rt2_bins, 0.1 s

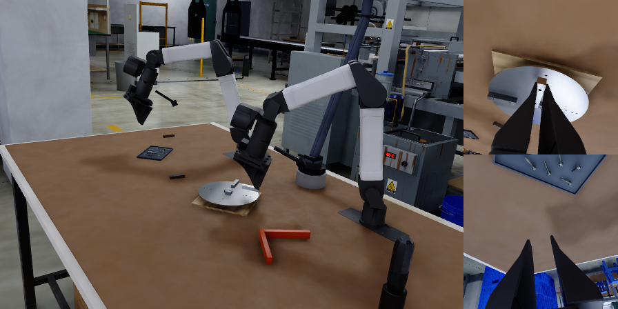R 371 -555 123, 41 -6 -91, 17 99 1, 24. L 274 47 63, 11 -28 -95, 81 58 -8, 10. Camera 1032 922 531, -57 -76 -31, -81 58 6

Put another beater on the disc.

0 117 115 124 126 137 129 182 128 128 127 128 128 128 255
